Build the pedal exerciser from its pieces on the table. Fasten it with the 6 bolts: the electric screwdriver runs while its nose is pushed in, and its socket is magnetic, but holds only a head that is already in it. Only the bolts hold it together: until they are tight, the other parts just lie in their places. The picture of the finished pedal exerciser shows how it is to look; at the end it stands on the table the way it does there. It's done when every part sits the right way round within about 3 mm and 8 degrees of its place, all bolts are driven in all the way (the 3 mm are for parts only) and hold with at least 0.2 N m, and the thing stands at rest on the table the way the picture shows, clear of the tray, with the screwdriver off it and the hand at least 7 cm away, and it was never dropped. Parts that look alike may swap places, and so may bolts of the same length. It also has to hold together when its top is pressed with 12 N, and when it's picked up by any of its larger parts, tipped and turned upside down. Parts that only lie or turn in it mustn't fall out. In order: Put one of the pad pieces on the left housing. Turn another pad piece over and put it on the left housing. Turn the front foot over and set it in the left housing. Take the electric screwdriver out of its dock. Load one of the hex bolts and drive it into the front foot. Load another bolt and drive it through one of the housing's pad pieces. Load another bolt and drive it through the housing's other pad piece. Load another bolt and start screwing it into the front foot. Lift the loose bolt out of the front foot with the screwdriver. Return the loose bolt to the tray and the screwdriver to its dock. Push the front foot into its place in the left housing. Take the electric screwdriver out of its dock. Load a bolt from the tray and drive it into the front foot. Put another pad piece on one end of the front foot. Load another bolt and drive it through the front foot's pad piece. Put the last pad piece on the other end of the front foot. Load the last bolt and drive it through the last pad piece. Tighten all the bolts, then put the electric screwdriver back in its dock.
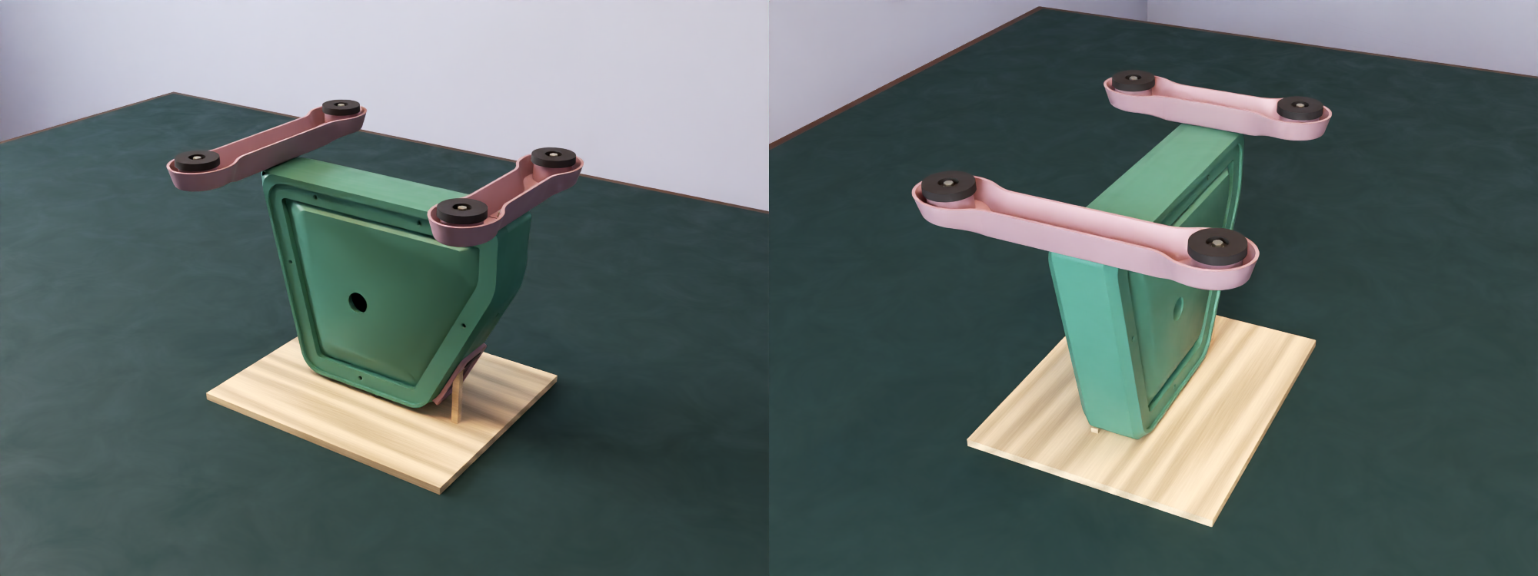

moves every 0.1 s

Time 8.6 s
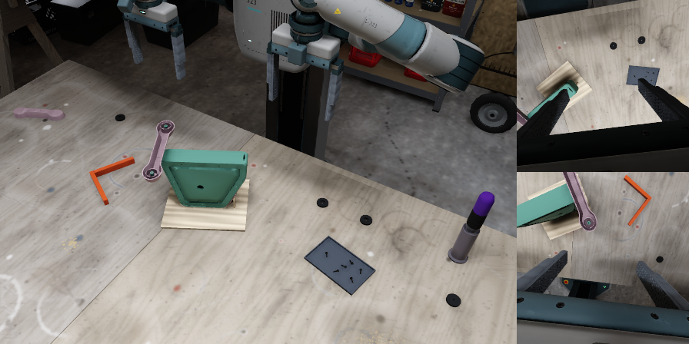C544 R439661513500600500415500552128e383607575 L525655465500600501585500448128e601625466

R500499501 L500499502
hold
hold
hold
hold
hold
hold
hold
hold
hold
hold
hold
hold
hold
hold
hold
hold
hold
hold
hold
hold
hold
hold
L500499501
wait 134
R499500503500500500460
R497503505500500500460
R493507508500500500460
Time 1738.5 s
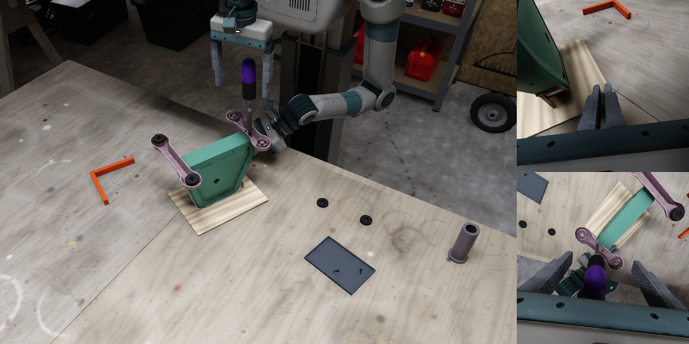C544 R492660490499600500407500538110e419592531 L480738506422558476471500596008e598719573

hold
hold
hold
hold
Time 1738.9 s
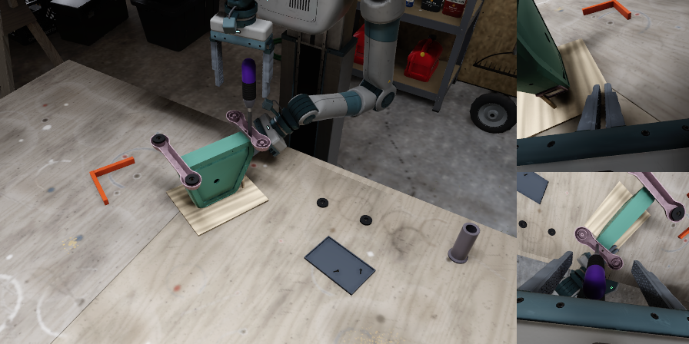C544 R492660490500600500407500538110e419592531 L480738506422558476471500596008e598719573

hold
hold
hold
hold
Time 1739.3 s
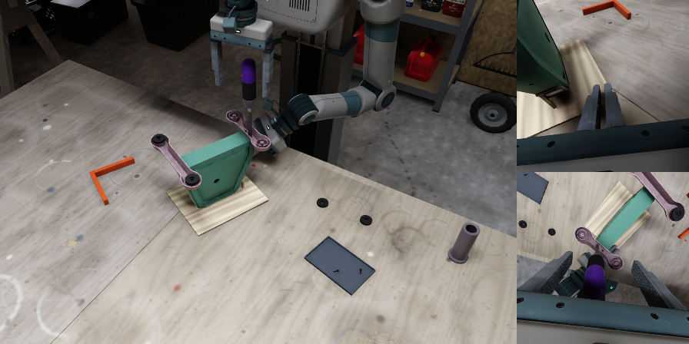C544 R492660490499600500407500538110e419592531 L480738506422558476471500596008e598719573

hold
hold
hold
hold
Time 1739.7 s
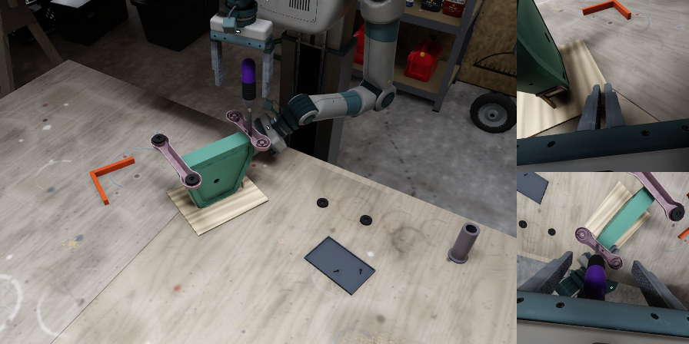C544 R492660490499600500407500538110e419592531 L480738506422558476471500596008e598719573

hold
hold
hold
hold
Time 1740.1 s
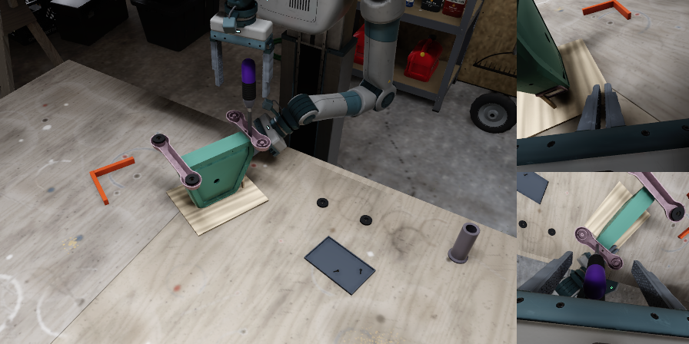C544 R492660490499600500407500538110e419592531 L480738506422558476471500596008e598719573

hold
hold
hold
hold
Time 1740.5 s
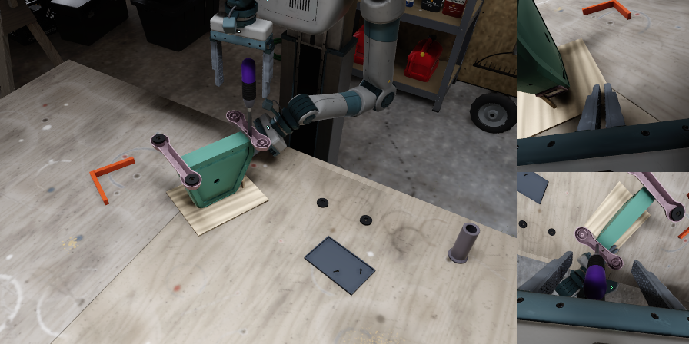C544 R492660490499600500407500538110e419592531 L480738506422558476471500596008e598719573

hold
hold
hold
hold
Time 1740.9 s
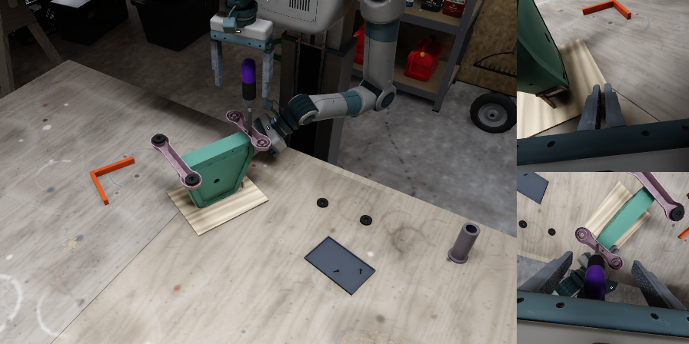C544 R492660490499600500407500538110e419592531 L480738506422558476471500596008e598719573

hold
hold
hold
hold
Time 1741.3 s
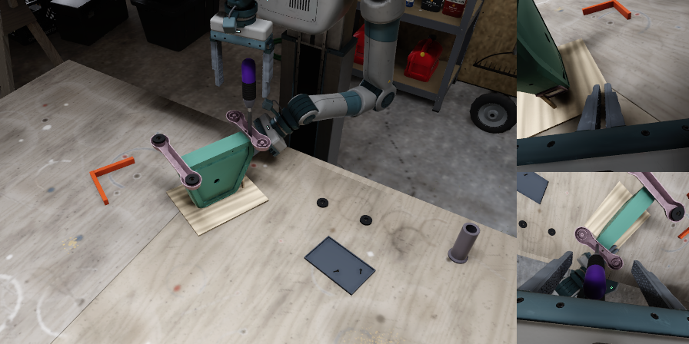C544 R492660490499600500407500538110e419592531 L480738506422558476471500596008e598719573

hold
hold
hold
hold
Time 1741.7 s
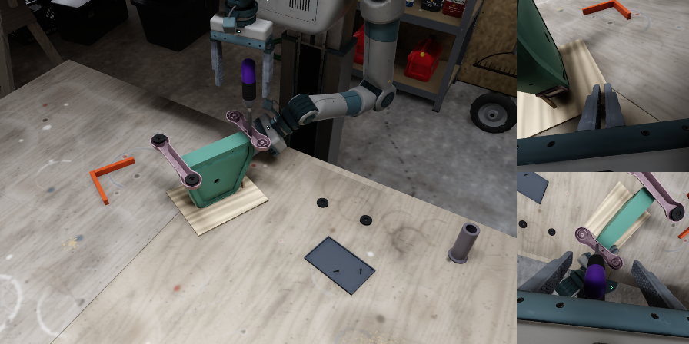C544 R492660490499600500407500538110e419592531 L480738506422558476471500596008e598719573

hold
hold
hold
hold
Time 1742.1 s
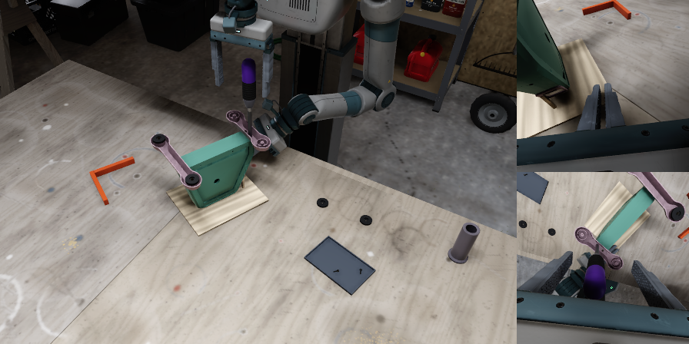C544 R492660490499600500407500538110e419592531 L480738506422558476471500596008e598719573

hold
hold
hold
hold
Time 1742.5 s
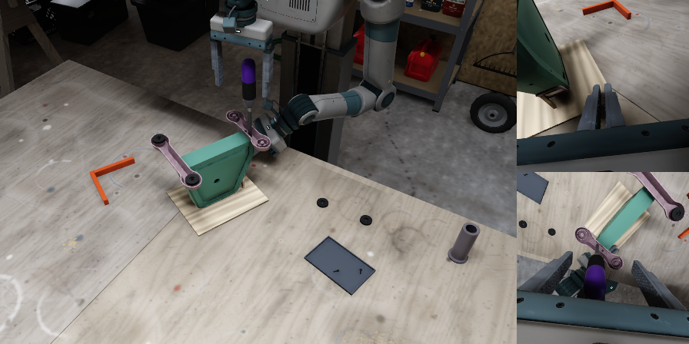C544 R492660490499600500407500538110e419592531 L480738506422558476471500596008e598719573

hold
hold
hold
hold
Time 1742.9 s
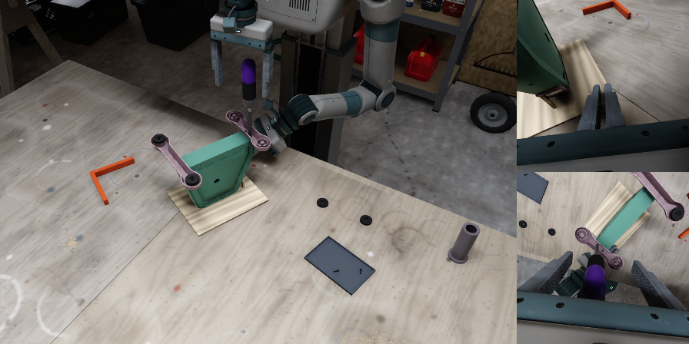C544 R492660490499600500407500538110e419592531 L480738506422558476471500596008e598719573

hold
hold
hold
hold
